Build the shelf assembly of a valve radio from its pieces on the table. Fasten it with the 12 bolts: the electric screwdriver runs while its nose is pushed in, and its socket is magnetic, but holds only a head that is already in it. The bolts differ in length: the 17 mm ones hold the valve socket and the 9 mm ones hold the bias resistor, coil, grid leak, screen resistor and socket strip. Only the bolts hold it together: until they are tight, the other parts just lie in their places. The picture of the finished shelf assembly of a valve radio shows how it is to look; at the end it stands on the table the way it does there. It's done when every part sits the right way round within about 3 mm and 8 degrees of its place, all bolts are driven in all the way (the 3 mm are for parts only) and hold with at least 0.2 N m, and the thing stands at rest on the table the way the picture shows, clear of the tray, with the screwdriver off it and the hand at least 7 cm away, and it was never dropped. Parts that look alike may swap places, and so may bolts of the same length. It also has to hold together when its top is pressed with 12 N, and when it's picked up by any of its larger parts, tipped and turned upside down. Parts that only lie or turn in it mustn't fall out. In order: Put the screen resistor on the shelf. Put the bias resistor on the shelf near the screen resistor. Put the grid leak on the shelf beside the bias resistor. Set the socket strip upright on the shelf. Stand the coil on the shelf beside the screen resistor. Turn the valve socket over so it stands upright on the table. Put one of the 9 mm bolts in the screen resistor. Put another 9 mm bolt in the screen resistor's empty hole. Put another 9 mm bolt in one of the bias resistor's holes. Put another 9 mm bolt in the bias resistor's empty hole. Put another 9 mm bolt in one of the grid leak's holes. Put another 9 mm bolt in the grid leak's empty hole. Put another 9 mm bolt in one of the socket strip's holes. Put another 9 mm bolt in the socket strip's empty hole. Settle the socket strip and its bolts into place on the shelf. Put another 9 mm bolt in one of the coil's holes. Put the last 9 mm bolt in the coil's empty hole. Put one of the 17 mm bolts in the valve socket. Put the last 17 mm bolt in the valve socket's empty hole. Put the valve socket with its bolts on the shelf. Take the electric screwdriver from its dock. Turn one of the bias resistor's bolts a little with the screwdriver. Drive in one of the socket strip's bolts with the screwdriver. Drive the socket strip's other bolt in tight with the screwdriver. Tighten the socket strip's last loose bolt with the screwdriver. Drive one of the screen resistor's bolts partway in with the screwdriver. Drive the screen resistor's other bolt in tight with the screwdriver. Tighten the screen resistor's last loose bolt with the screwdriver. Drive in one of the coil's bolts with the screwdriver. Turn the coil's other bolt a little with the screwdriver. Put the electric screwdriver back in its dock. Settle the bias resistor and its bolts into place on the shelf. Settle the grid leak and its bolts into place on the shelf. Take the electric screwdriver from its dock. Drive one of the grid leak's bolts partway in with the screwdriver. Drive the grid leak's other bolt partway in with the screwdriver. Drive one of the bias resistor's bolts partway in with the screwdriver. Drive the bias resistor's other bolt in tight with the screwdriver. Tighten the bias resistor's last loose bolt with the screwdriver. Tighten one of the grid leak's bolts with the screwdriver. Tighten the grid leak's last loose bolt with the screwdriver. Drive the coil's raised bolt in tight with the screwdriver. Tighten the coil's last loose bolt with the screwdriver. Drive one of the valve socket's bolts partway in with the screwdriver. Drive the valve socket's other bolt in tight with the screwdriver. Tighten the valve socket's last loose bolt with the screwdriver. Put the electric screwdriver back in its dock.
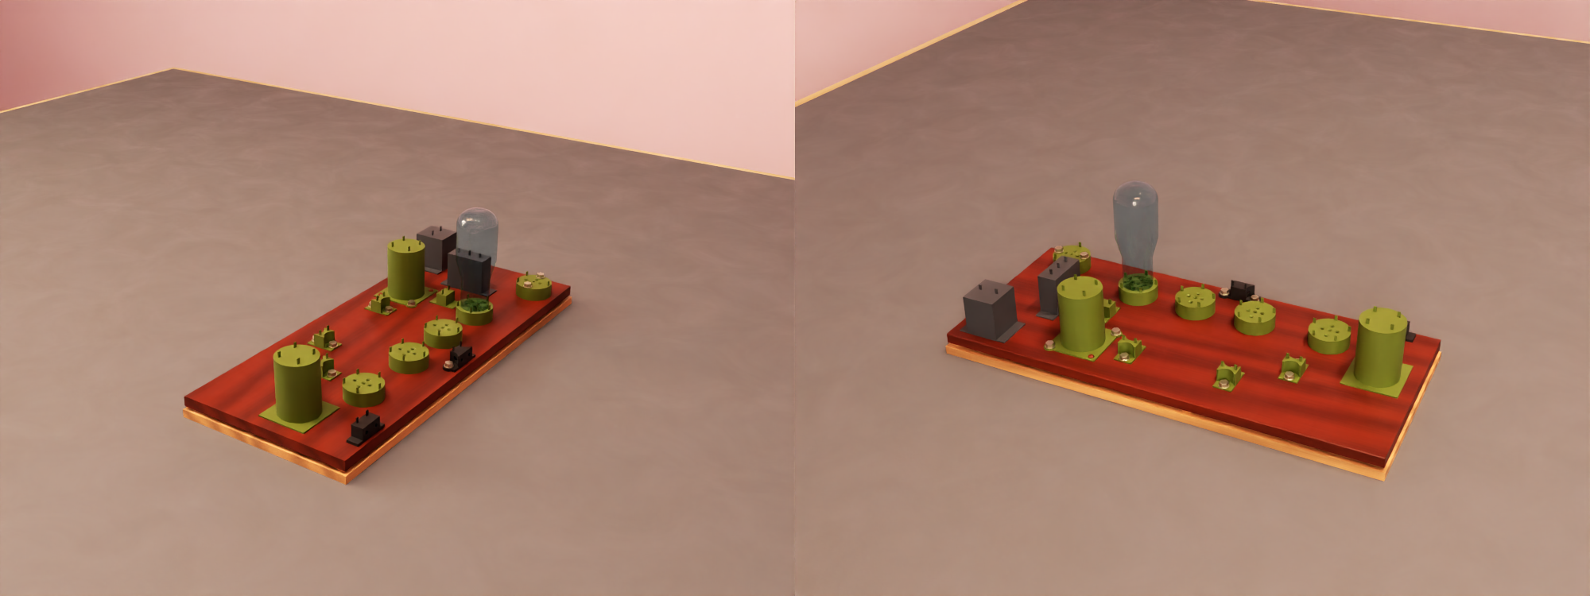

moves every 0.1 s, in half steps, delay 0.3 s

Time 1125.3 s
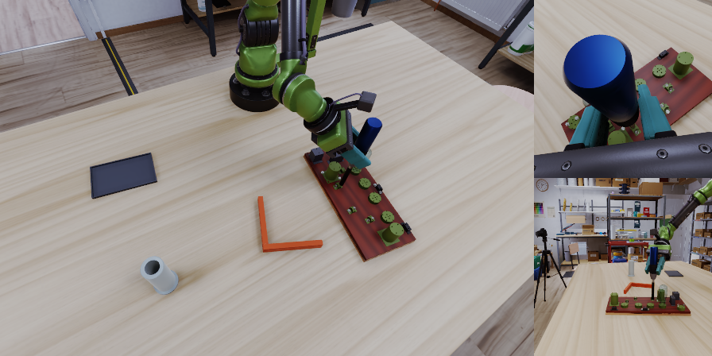C555 R560612346576564494490502400037e508522405

R500504500
R500506500
hold
hold
hold
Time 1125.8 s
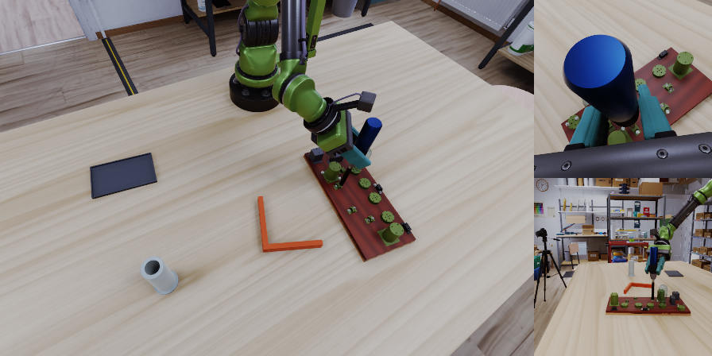C555 R560612346576564494490502400037e508522405

hold
hold
hold
hold
R497502499
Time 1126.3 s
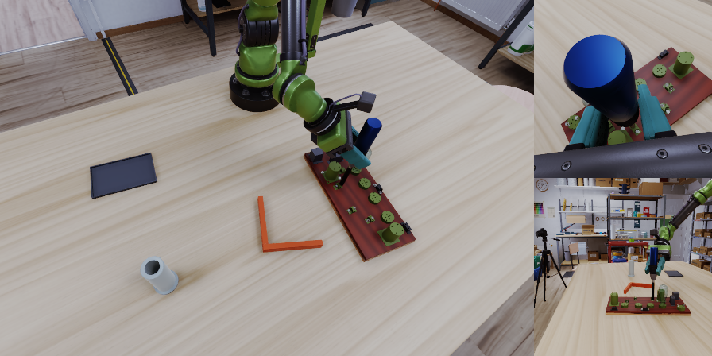C555 R560613346576564494490502400037e508522405

R497500499
hold
R499500498
hold
hold
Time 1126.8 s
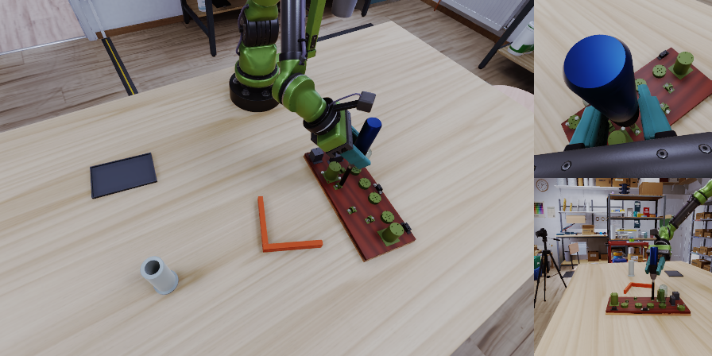C555 R560612346576564494490502400037e508522405

hold
R500504500
hold
R500506500
hold
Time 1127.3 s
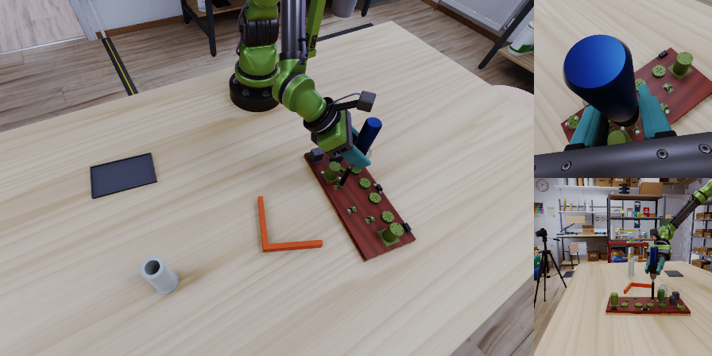C555 R560612346576564494490501400037e508522406

hold
hold
hold
hold
hold
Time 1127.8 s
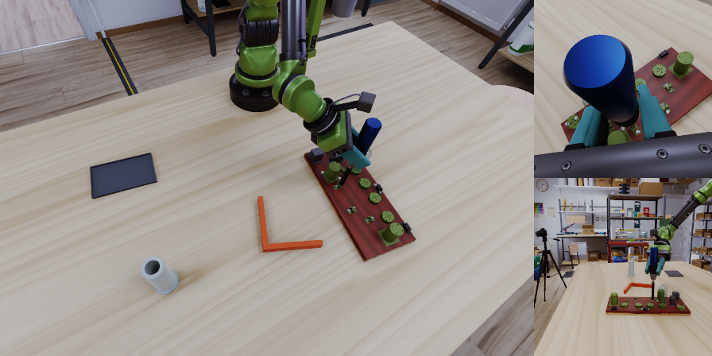C555 R560613346576564494490502400037e508522405

R499504498
R497506499
R496508497
R499510498
R499510498
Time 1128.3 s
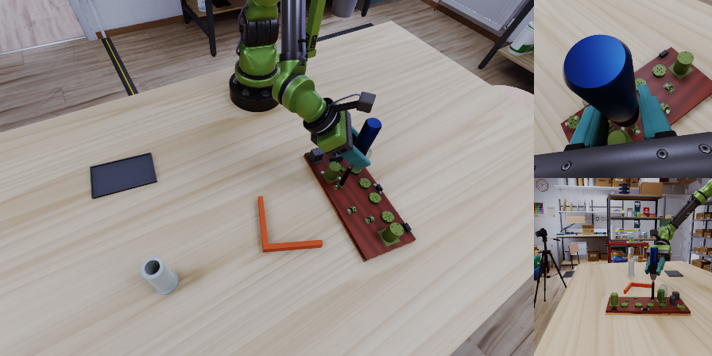C555 R560613346576564494490502400037e508522405

hold
hold
hold
hold
hold
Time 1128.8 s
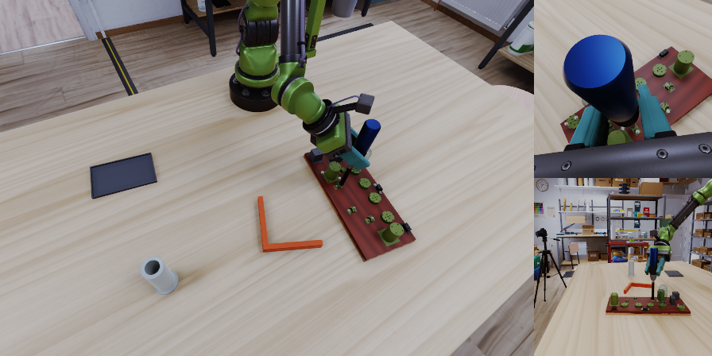C555 R560613346577564494490502400037e508522405

hold
hold
hold
hold
hold
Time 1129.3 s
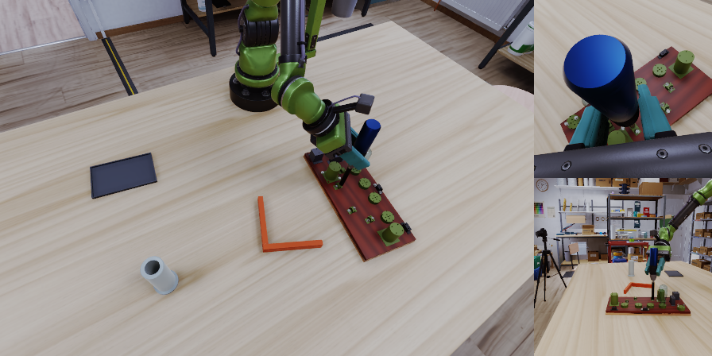C555 R560613346577564494490502400037e508522405

hold
hold
hold
R499504498
R499502498
R499502498
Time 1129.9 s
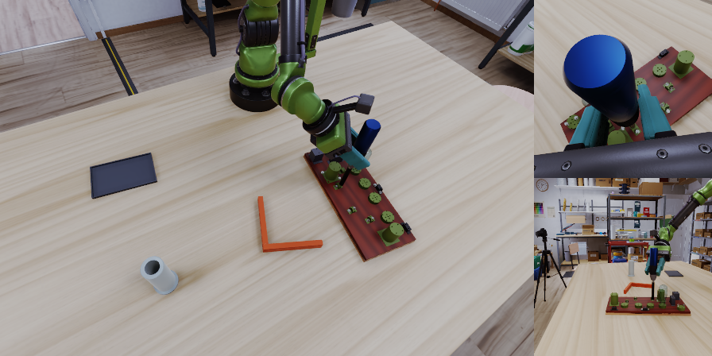C555 R560613346577564494490502400037e508522405

R497502499
hold
hold
R499504498
hold
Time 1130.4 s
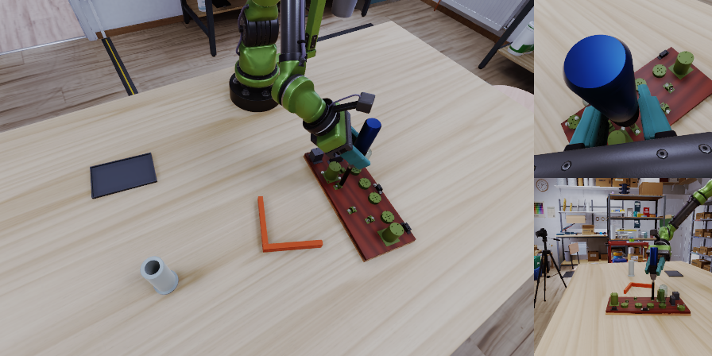C555 R560613346577564494490502400037e508522405

hold
hold
hold
R501502497
hold
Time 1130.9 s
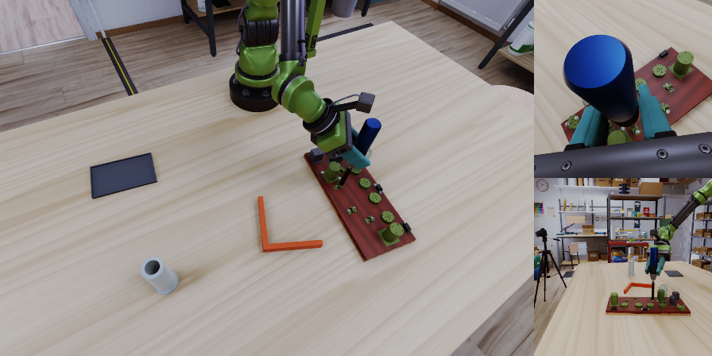C555 R560613346577564494490502400037e508522405

R502502499
R501502502
hold
R499502503
hold
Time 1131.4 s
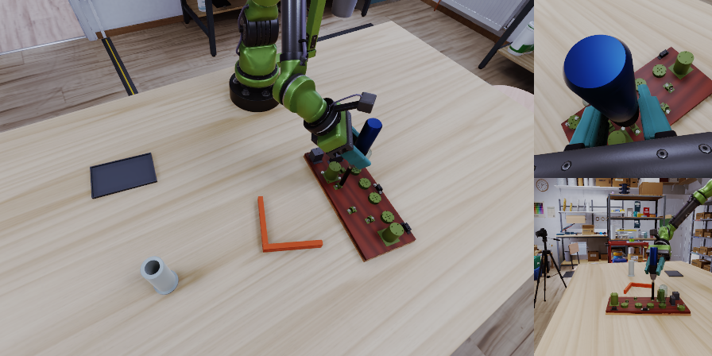C555 R560613346576565494490502401037e508522405

R496502500
hold
R496504497
hold
R497502495
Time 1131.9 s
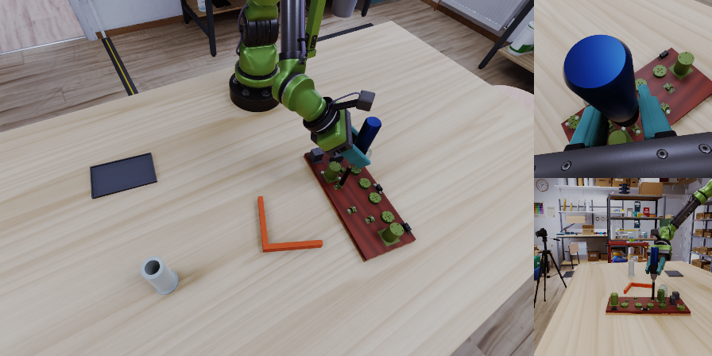C555 R560612347577564493490501400037e508521406

hold
R500502496
R501504497
hold
R500502500
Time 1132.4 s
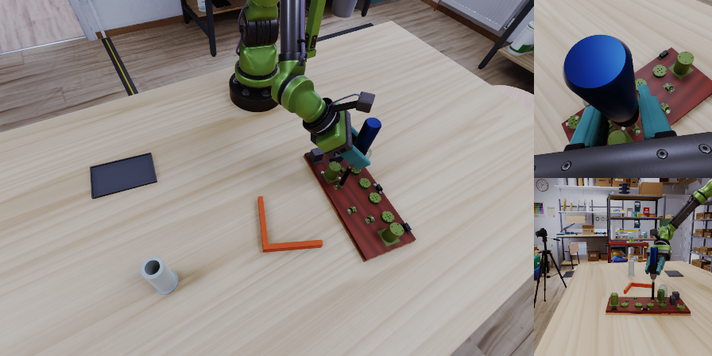C555 R560612346577564494490502400037e508522405

hold
R500502500
hold
R498502501
hold
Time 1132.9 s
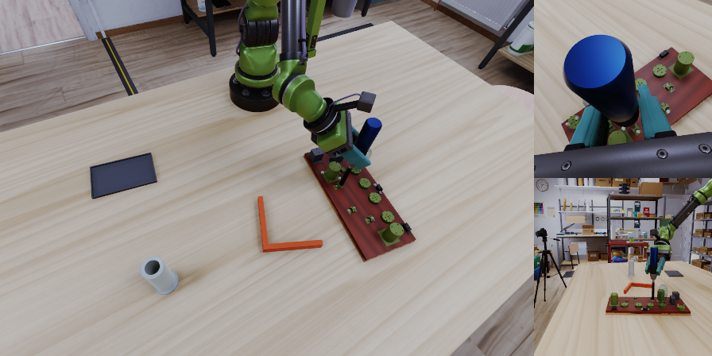C555 R560613346576564494490502400037e508522405

R497502499
hold
R498504496
hold
R499502498
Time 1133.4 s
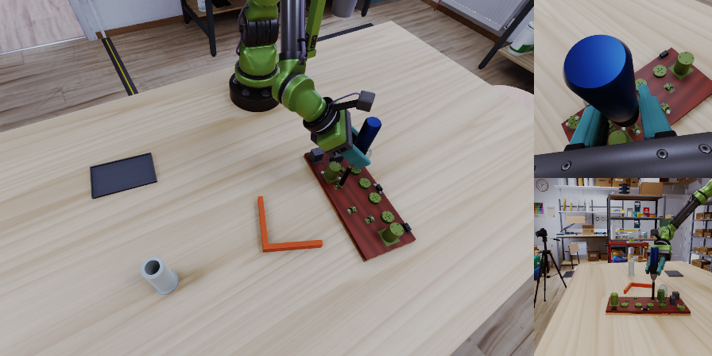C555 R560612346577564494490501400037e508522406

hold
hold
hold
hold
hold
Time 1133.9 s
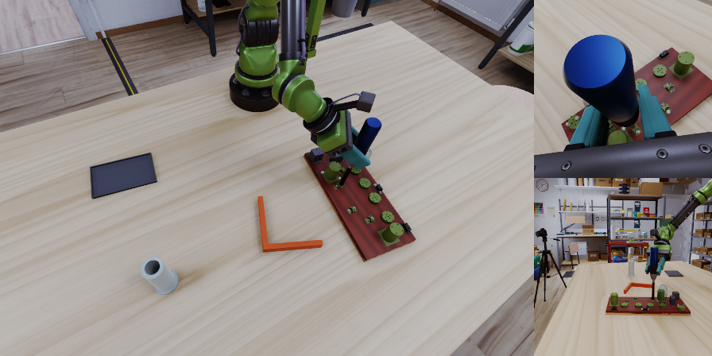C555 R560613346576564494490502400037e508522405

hold
hold
R501504502
hold
hold
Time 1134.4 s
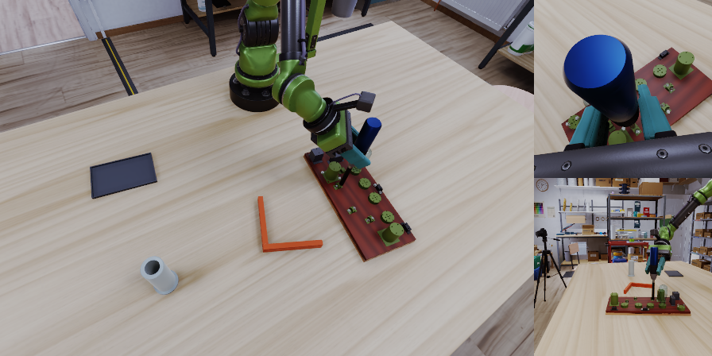C555 R560613346576564494490502400037e508522405

hold
hold
hold
hold
R502504499
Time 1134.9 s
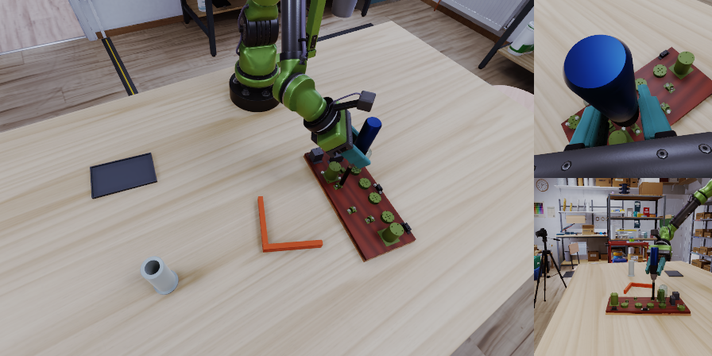C555 R560613347576564493490501400037e508522406

R502506499
R500506500
R500508500
hold
R500508500
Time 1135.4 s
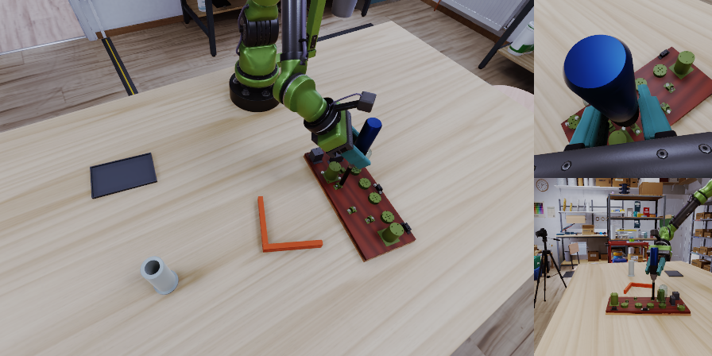C555 R560613347576565494490501400037e508522406

hold
hold
hold
hold
hold
